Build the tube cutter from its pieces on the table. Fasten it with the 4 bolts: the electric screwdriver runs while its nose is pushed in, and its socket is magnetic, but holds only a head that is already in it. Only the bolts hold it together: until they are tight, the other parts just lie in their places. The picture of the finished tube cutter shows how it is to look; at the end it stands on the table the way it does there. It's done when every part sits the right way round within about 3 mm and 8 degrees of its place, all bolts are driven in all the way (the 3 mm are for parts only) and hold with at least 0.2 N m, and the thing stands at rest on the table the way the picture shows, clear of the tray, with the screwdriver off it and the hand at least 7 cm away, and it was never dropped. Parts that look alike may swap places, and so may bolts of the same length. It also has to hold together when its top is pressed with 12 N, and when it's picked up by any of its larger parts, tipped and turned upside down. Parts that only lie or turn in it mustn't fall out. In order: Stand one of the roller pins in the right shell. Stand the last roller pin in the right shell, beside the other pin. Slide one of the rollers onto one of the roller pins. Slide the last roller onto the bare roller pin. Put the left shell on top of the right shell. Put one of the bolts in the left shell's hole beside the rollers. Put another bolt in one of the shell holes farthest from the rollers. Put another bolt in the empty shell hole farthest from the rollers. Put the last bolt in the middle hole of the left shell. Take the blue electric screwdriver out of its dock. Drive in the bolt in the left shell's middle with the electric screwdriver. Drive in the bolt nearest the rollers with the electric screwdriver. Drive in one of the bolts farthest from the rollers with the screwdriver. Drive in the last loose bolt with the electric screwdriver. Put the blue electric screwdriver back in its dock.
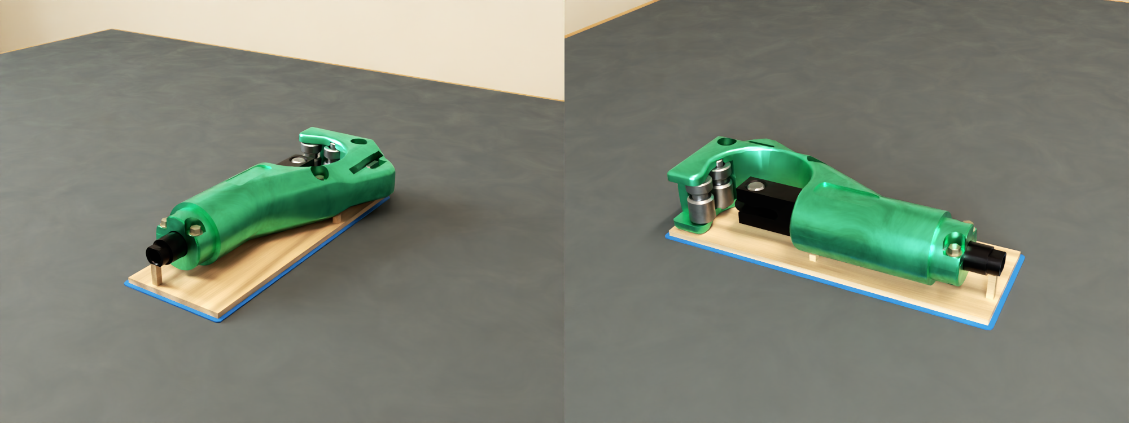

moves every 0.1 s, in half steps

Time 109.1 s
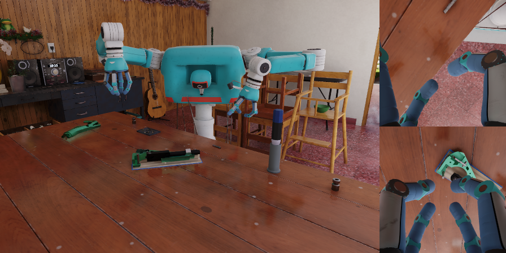C518 R433537500502600497600498499029t500479623i521500623m500521623r478500623e406503566 L555570521472596505439478576020t500517611i590500614m500483611r404500608e637515548

R508502512498496494500 L495502504501492498500
R516506525497492488500t500497500i503500500m500503500r498500500 L489508505503484497500
R526510538497486482500 L485514506507476494500
R532516547496480478500t500497500i503500500m500504500r496500500 L481518508508470491500
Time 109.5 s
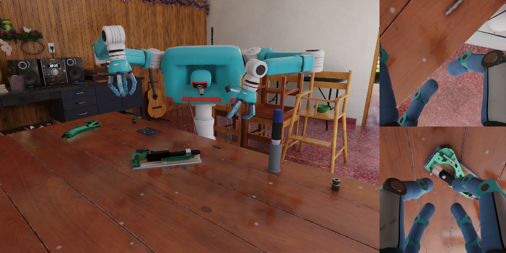C518 R437540506512599496599488507034t500476623i524500623m500524623r477500623e401506570 L553573522475597505428478565020t500517611i590500614m500483611r404500608e635517546

R537516548493478475500 L481518506506466492500
R537514549493478475500t500497500i504500500m500504500r496500500 L481520508506464492500
R538512551491478476500i503500500 L480518510507464494500
R541514553490480474500t500496500i504500500m500504500r496500500 L478520511506464492500
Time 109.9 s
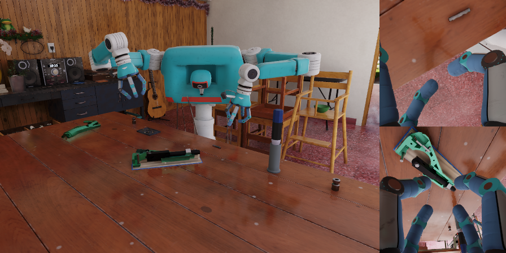C518 R446544517531595493592471525041t500473623i527500623m500528623r473500623e392512578 L549578523479598504412479542020t500517611i590500614m500483611r404500608e630519543

R539516553490480474500 L478520509506466492500
R539514553488480474500t500496500i504500500m500504500r496500500 L478518509506466492500
R541514553486480475500 L479518508504464493500
R540516551484480475500t500497500i504500500m500503500r496500500 L481518508504464493500
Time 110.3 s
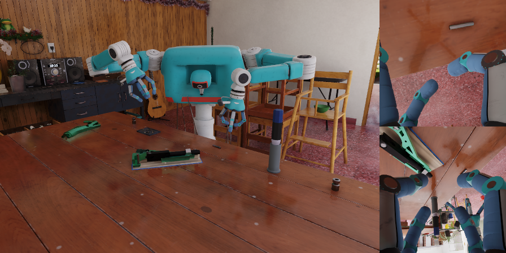C518 R455547528550586490581458542050t500468623i531500623m500531623r469500623e385520586 L544583525484599503403484516020t500517611i590500614m500483611r404500608e623522539

R540516551484480475500 L481520508504464493500
R540514551484482475500t500497500i503500500m500503500r497500500 L479520508504464493500
R537512549485484477500 L480520510502464493500
R533510542486486479500t500498500i502500500m500503500r498500500 L480520510502464493500
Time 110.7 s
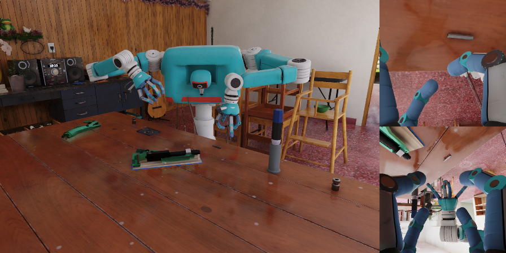C518 R464551539566575488566451557055t500465623i534500624m500534623r466500623e381527595 L540588526489599502401490488020t500517611i590500614m500483611r404500608e617526537

R524506531490490486500 L479520508502464493500
R514502519493494492500t500499500m500501500 L479520506502464493500
R507500508 L479520506500464494500
L479520508500464494500e469512493
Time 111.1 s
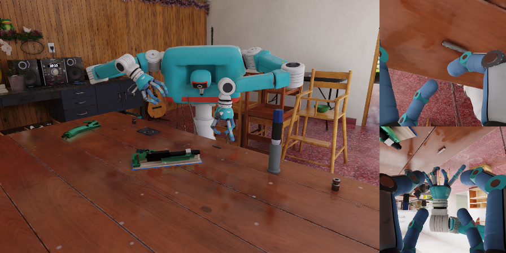C518 R466552542570570487561450561058t500464623i535500624m500536623r465500623e379531599 L535594528494600501408495461020t500517611i590500614m500483611r404500608e610530535

L479522508500464494500
L479522508500466494500
L482524509500470494500
L488524508499476496500
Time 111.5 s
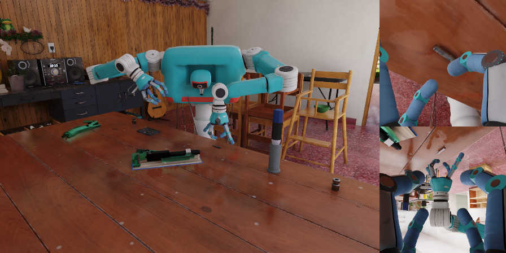C518 R466552542570570488561450561058t500464623i535500624m500536623r465500623e379531599 L531600529499600501420499440020t500517611i590500614m500483611r404500608e603533534

L491526505499480498500
L492528502499486498500
L494528502499492498500
L496520501
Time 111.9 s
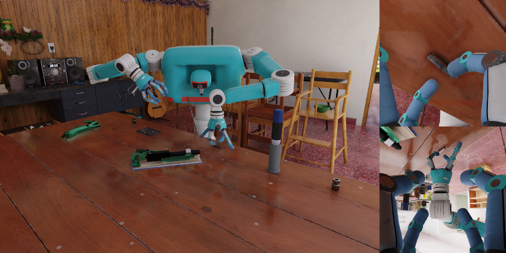C518 R466552542570570488561450561058t500464623i535500624m500536623r465500623e379531598 L529606530500600500426500433020t500517611i590500614m500483611r404500608e600538534

L499508502
L501500502
hold
hold
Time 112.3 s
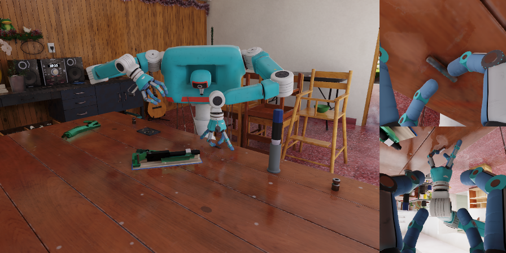C518 R466552542570570488561450561058t500464623i535500624m500536623r465500623e380531598 L529607530500600500426500433020t500517611i590500614m500483611r404500608e600539535

hold
hold
hold
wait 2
L502498499
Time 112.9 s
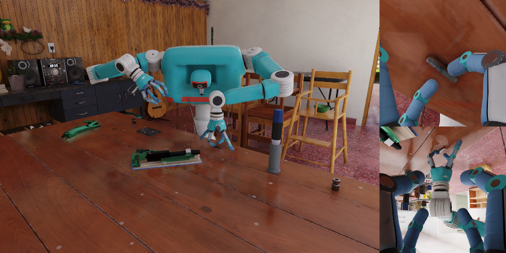C518 R466552542570570488561450561058t500464623i535500624m500536623r465500623e380531598 L529607530500600500426500433020t500517611i590500614m500483611r404500608e600539535

L501500498
L502502499
L501504502
L501506502
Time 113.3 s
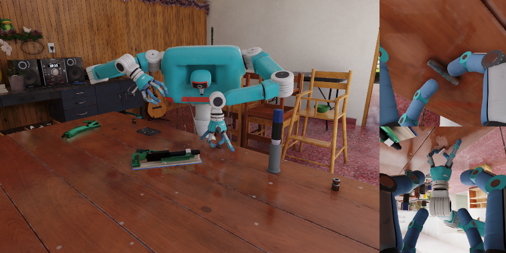C518 R466552542570570488561450561058t500464623i535500624m500536623r465500623e380531598 L530608529500600500426500433020t500517611i590500614m500483611r404500608e600539535

L501506502
L501504502
L501502502
L500500500
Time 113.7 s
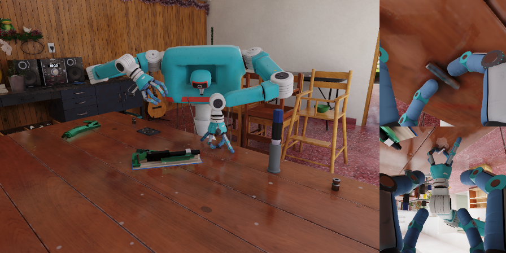C518 R466552542570570488561450561058t500464623i535500624m500536623r465500623e380531598 L530610529500600500426500433020t500517611i591500613m500483611r404500608e600540535

L502502499i505500496
L501496502
Li505500496
L500496500i504500496
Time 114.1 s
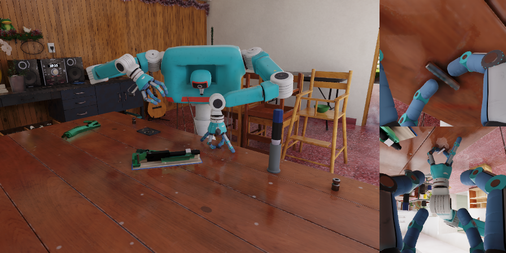C518 R466552542570570488561450561058t500464623i535500624m500536623r465500623e380531598 L530610529500600500426500433020t500517611i595500610m500483611r404500608e600540535

Li502500498
hold
Li502500498
Lt500497501m500504500
Lt500496501i502500498m500505500
L501498502t500495500m500505500
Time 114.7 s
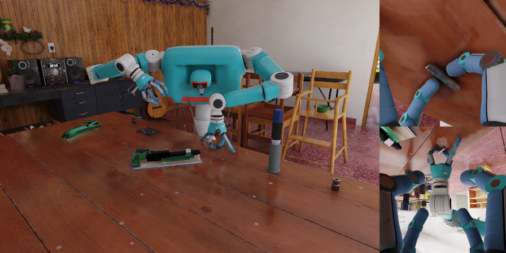C518 R466552542570570488561450561058t500464623i535500624m500536623r465500623e380531598 L530610529500600500426500433015t500514612i594500610m500485612r404500608e600540535

Lt500495500m500505500
Lt500495500m500505500
Lt500495500m500505500
Lt500499500
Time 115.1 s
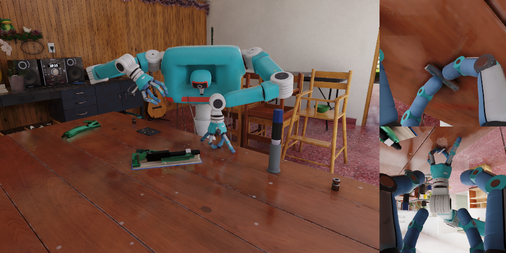C518 R466552542570570488561450561058t500464623i535500624m500536623r465500623e380531598 L530610529500600500426500433006t500509612i594500610m500490612r404500608e600540535

Lt500498498i501500499m500504497r501500501
Lt500496496i499500500m500507494r504500503
Lt500494495i496500503m500509493r505500504
Lt500495496i495500504m500508494r505500504
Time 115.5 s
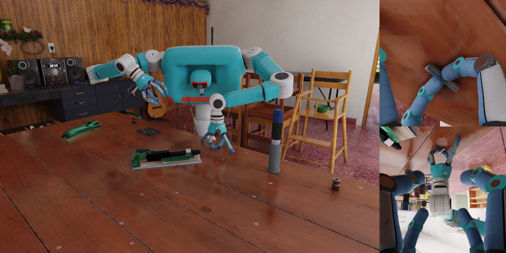C518 R466552542570570488561450561058t500464623i535500624m500536623r465500623e380531598 L530611529500600500426500433004t500508611i592500612m500491610r407500611e600540535

Li495500504m500508495r505500504
L501496502i495500504r505500504
L501494502i495500504r505500504
L500488500i495500504r505500504
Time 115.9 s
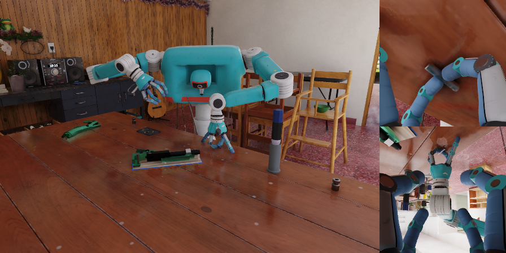C518 R466552542570570488561450561058t500464623i535500624m500536623r465500623e380531598 L530610529500600500426500433003t500508611i590500614m500491611r410500613e600540535

L500484500r506500504
L500480500i497500502r506500504
L500476500
L501480502r504500502
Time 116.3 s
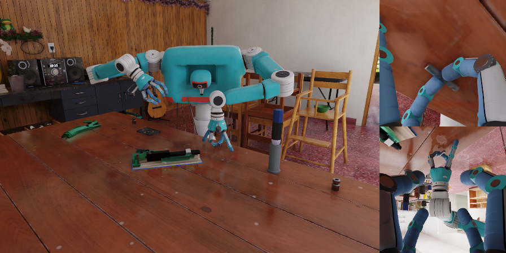C518 R466552542570570488561450561058t500464623i535500624m500536623r465500623e380531598 L530607529500600500426500433003t500508611i584500618m500491611r416500618e600538535

L501486502
L501490502r503500501
Lr504500502
Lr504500502
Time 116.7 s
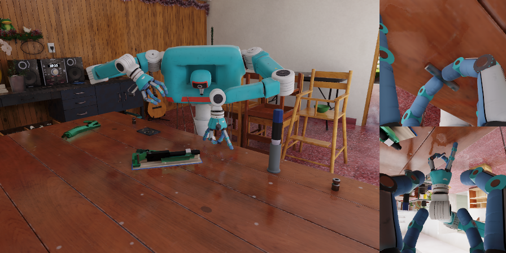C518 R466552542570570488561450561058t500464623i535500624m500536623r465500623e380531598 L530605529500600500426500433003t500508611i583500619m500491611r420500620e601538534

Lr504500502
hold
hold
hold
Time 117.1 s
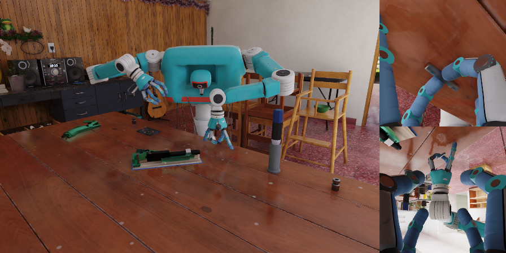C518 R466552542570570488561450561058t500464623i535500624m500536623r465500623e379531598 L530605529500600500426500433003t500508611i583500619m500491611r424500622e601538534

hold
hold
hold
L500488500
